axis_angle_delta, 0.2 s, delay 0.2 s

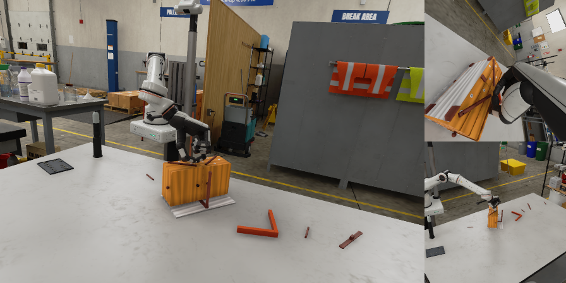R 471 652 160, 19 43 -88, -92 40 0, 0, tips 24 55 154, 26 76 157, 9 62 101, -14 58 90, -30 56 81. Base. Camera 1132 1136 503, -80 -52 -30, -56 82 10

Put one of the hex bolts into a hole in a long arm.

position: 0.1 0.2 -0.1; thumb: 0.0 0.2 -0.1; index: 0.0 -0.2 -0.1; middle: 0.0 0.0 0.0; ring: 0.0 0.0 0.0; little: 0.0 0.0 0.1
